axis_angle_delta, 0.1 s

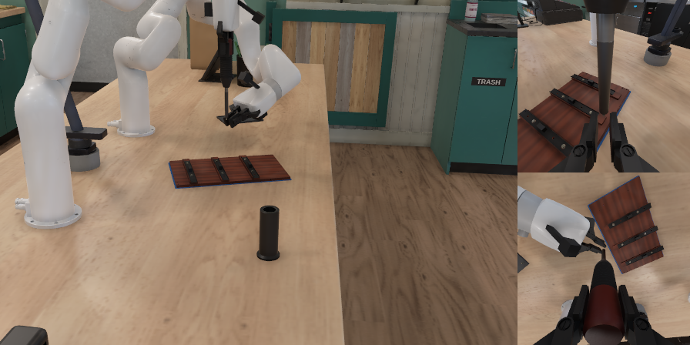R 396 119 330, 1 0 -100, -14 -99 0, 34. L 415 139 119, -59 -72 -36, -77 64 0, 14. Camera 629 -1479 593, -8 93 -37, 100 9 2

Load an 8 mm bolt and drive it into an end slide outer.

right position: 0.0 0.0 0.1; gripper: 0.0
left position: 0.4 0.4 0.0; rotation: 0.59 -0.78 -0.21 0.1
